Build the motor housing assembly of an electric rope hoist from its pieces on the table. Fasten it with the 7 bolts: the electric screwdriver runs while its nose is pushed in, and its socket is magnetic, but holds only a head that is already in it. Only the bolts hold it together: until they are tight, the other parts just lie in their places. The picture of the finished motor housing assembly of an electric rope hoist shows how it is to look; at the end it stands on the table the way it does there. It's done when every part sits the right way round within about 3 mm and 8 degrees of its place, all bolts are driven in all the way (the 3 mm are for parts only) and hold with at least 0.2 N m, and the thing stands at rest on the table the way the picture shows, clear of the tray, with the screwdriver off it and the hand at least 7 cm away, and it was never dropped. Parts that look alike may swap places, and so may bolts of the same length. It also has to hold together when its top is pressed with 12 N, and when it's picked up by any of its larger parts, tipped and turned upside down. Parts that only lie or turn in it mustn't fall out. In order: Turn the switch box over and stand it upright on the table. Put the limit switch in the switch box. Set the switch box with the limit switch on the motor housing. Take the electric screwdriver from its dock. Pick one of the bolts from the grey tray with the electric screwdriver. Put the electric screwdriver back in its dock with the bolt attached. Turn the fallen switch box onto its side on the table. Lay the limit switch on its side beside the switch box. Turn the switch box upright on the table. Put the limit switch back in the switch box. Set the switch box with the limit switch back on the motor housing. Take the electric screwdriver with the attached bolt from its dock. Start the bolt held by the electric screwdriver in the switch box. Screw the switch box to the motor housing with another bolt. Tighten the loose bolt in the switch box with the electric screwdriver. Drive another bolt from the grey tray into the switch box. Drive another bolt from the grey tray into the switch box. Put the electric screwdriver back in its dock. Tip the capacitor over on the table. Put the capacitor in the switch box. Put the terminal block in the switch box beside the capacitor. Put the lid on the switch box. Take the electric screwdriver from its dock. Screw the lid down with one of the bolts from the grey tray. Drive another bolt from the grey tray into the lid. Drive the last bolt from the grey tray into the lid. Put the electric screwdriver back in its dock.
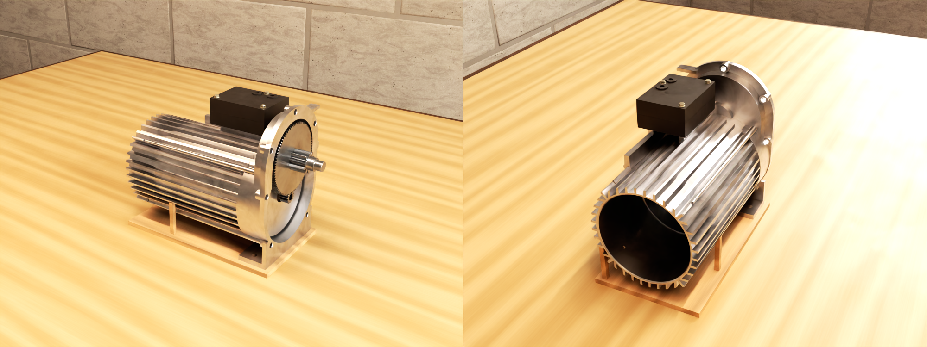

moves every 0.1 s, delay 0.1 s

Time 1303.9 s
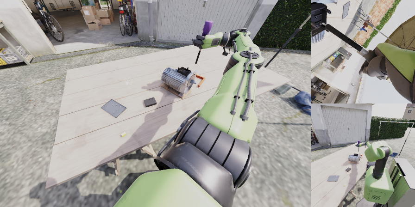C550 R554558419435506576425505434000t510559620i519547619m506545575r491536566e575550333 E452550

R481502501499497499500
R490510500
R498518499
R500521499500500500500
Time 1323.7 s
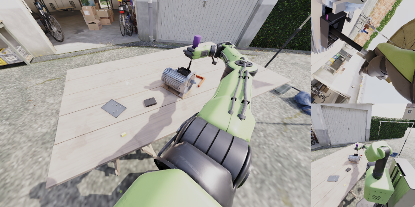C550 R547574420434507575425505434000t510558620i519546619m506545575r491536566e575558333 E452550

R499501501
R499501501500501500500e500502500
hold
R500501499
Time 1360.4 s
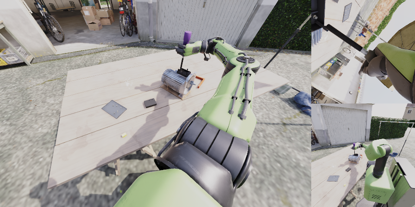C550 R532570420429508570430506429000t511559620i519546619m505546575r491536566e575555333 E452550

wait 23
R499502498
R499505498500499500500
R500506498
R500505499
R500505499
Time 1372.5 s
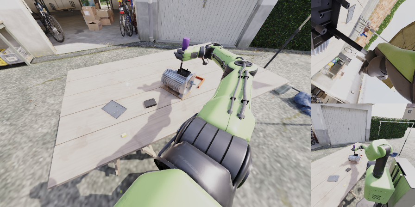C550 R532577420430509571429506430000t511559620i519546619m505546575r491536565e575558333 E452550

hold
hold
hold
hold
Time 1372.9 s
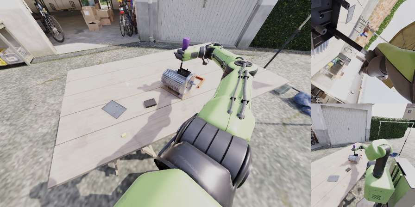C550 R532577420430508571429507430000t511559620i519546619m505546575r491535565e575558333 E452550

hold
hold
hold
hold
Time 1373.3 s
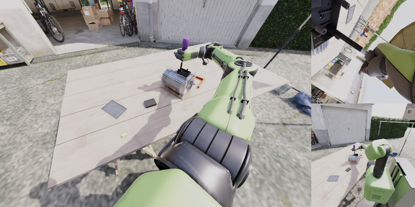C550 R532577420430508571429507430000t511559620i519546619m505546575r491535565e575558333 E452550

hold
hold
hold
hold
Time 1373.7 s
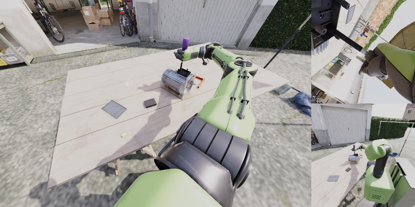C550 R532577420430508571429507430000t511559620i519546619m505546575r491535565e575558333 E452550

hold
hold
hold
hold
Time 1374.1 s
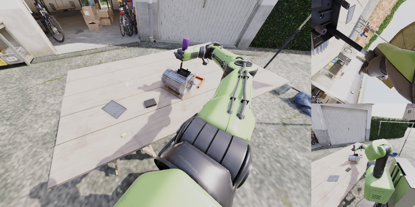C550 R532577420430508571429507430000t511559620i519546619m505546575r491535565e575558333 E452550

hold
hold
hold
hold
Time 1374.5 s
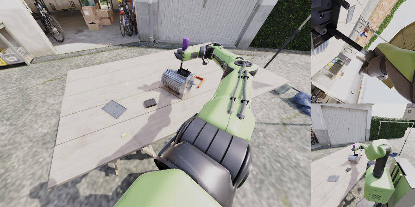C550 R532577420430508571429507430000t511559620i519546619m505546575r491535565e575558333 E452550

hold
hold
hold
hold
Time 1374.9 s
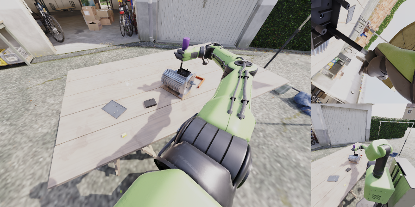C550 R532577420430508571429507430000t511559620i519546619m505546575r491535565e575558333 E452550

R500501500
R500502500
R500504500
R500506501
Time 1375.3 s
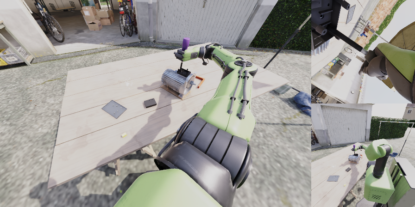C550 R532578420430509571429507430000t511559620i519546619m505546575r491535565e575558333 E452550

R500506501500501500500e500506499
R500504501
Rt509524486i502487492
R500505500
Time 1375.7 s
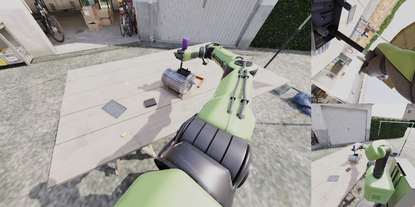C550 R532578420431509571429507430000t510559620i519546619m505546575r491535565e575558333 E452550

hold
Ri502488493
R500504501t510525485
hold
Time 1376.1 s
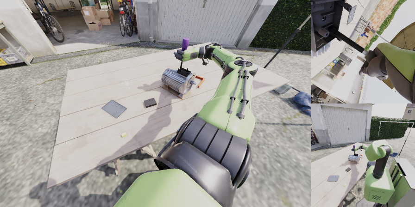C550 R532578420431510571429507430000t510558620i519545619m505546575r491535565e575558333 E452550

hold
hold
hold
hold
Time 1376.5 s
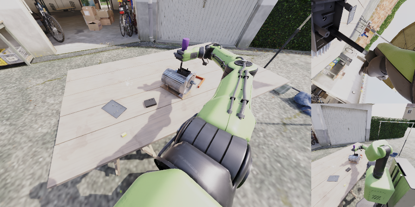C550 R532578420431510572429507430000t510558620i519545619m505546575r491535565e575558333 E452550

hold
Ri502488494
hold
hold
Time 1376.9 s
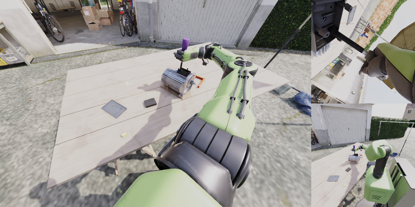C550 R532578420430510571429507430000t510558620i519546619m505545575r491535565e575558333 E452550

Ri502488493
hold
R500502501
R501500500
R501499500501500501500
R501500499501499501500
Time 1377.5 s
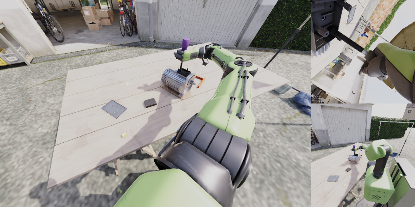C550 R532579420431510571429507430000t510558620i519545619m505545575r491535565e575558333 E452550

R500500499
hold
hold
R500501500500500501500
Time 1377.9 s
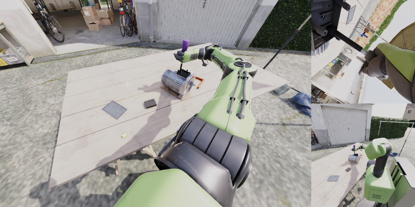C550 R532579420430509571429507430000t510558620i519545619m505545575r491535565e575559332 E452550

hold
hold
hold
R500501500
hold
hold
hold
hold
Rt510525485
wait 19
R501500500
R502498499
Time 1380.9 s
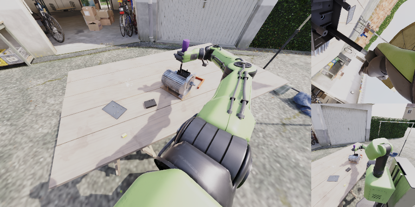C550 R532579420430508571429507430000t510558620i519545619m505545575r491535565e575559332 E452550

R502497499
R500495499
R500494499500500500500e500498500
R500493498500499499500
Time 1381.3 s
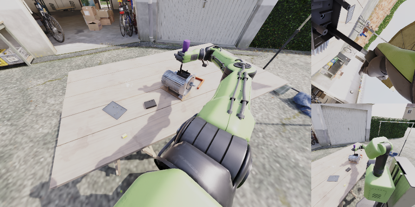C550 R533580419430507571429506430000t510558620i519546619m505545575r491535565e575561332 E452550

R500494500
R499491501
R499490500
R499486499499499500500
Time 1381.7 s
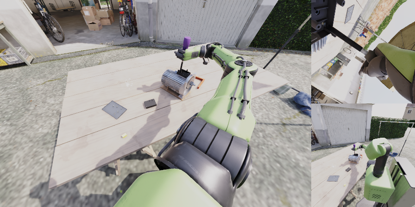C550 R533576420429508570430507429000t510558620i519546619m505545575r491535565e575558332 E452550

R499484499
R499483499
R500488499
hold
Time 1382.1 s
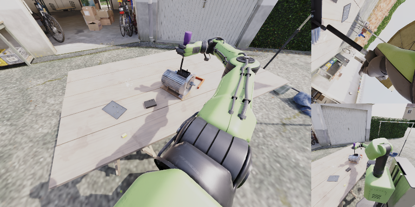C550 R532569420428508569431506428000t510558620i519546619m505545575r491535565e575555333 E452550

hold
hold
hold
R499498499500500499500
Ri501489494
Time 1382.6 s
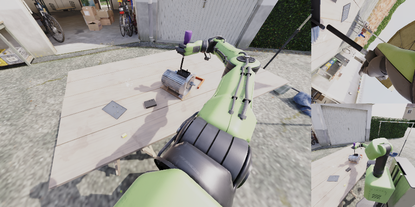C550 R533569420428508569431506428000t510558620i519546619m505545575r491535565e575554333 E452550

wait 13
R500499499
hold
Rt509525485
hold
hold
hold
hold
hold
hold
R499494499
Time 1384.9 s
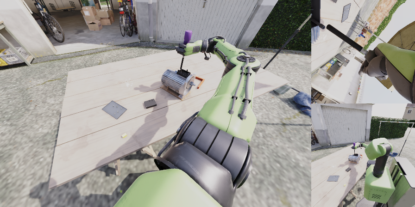C550 R533569420428508569431507428000t511559620i520546619m505545575r491535565e575554333 E452550

R500486499e500487500
R500477499e500478500
R499473498e500473500
R499475498e500474500
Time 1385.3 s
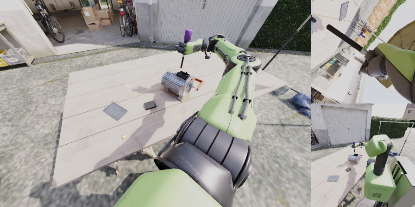C550 R533567420428508569431507428000t511559620i520546619m505545575r491535565e575555333 E452550

R500479499e500477500
R500485499e500483500
hold
hold
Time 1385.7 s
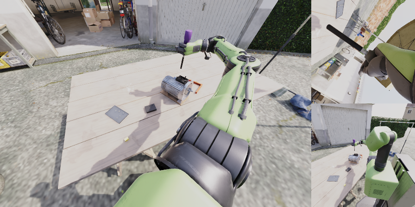C550 R533568419428508569431507428000t511559620i520546619m505545575r491535565e575554333 E452550

hold
hold
hold
hold
R500497499
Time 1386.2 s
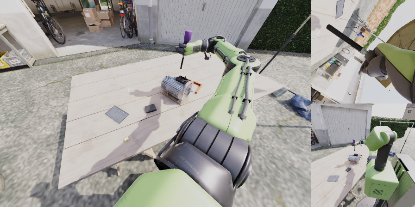C550 R533568419428508569431507428000t511559620i520546619m505545575r491535565e575554333 E452550

R500492499e500492500
R499483499e500483500
R499476498e500477500
R499474498e500474500
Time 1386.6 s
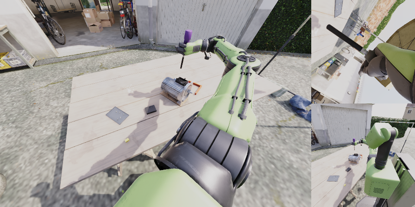C550 R532568419428508569431507428000t511559620i520546619m505545575r491535565e575555333 E452550

R500475499e500475500
R500480499e500479500
R500488499i501489494
hold
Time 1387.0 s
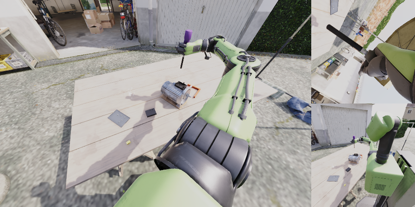C550 R533568419428508569431507428000t511559620i520546619m505545575r491535565e575554333 E452550

hold
hold
Rt511526484
hold
hold
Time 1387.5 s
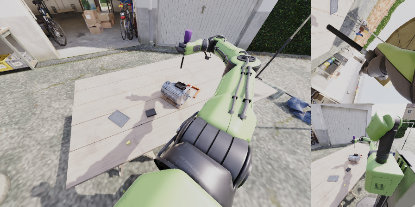C550 R533568420428508569431507428000t510558620i519546619m505545575r491535565e575554333 E452550

R497498499 B500500506
R488498499500499500500 B500500519
R473498497500497500500 B500500534
R461499495500497499500 B500500547
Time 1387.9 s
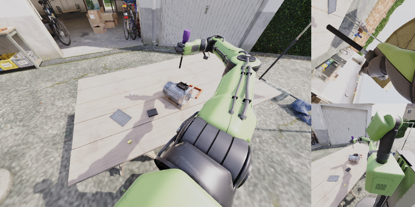C550 R529568419427507568432507427000t510558620i519546619m505545575r491535565e576554332 E452550

R460498494500497499500 B500500558
R465498492500497499500 B500500566
R473498492 B500500570
R483498494499499500500 B500500570
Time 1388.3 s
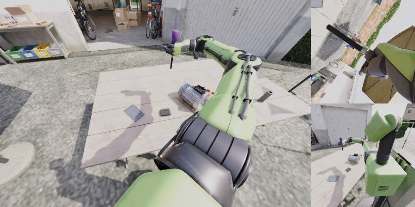C550 R513568417424507565436507424000t510558620i519546619m505546575r491535565e578553331 E452550

R492498496499499500500 B500500567
R501498499 B500500561
R511499502500501499500 B500500551
R521499504500502500500 B500500539
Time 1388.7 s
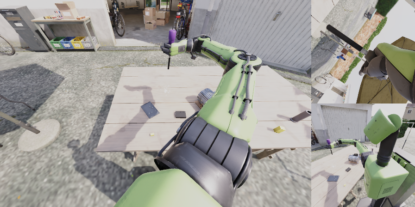C550 R511567416424508564436507423000t510558620i519546619m505546575r491535565e577552332 E452550

R530499505499502500500 B500500525
R537499506499503500500 B500500510
R539500505499504500500
R533500502500503500500
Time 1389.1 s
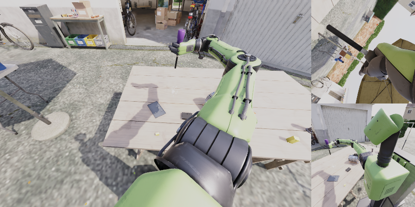C550 R525568419427508567433506426000t510558620i519546619m505546575r491535565e575553333 E452550

R520499500
R508499500499501499500
hold
hold
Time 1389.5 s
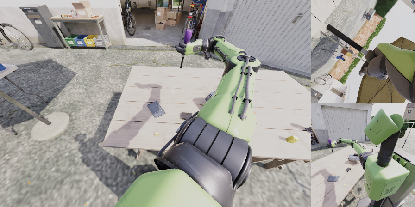C550 R533568419428508569431506428000t510558620i519546619m505546575r491535565e575554333 E452550

hold
hold
hold
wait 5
R500497499
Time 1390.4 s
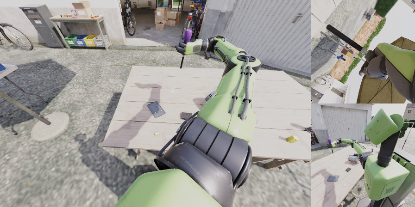C550 R532568419428508569431506428000t510558620i519546619m505546575r491535565e575554333 E452550

R500495499t511527484i502490495
R500495499
hold
hold
